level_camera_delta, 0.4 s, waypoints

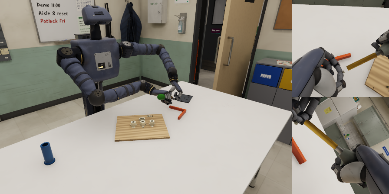R 146 507 998, 39 78 -49, 87 -49 -9, 0, tips 36 62 103, 20 34 72, 6 33 72, -9 28 68, -21 27 68. L 186 530 1139, -46 79 -42, -81 -17 56, 0, tips 18 -40 106, 19 -53 108, 6 -44 66, -10 -41 60, -22 -41 54. Camera 624, 0 41 91, 100 0 0

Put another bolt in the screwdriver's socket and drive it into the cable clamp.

R508520500508493505500t498503499i502509483m500512484r497515486l499511478 L500500500t501497499i500502498m500500501r500500500l500500500
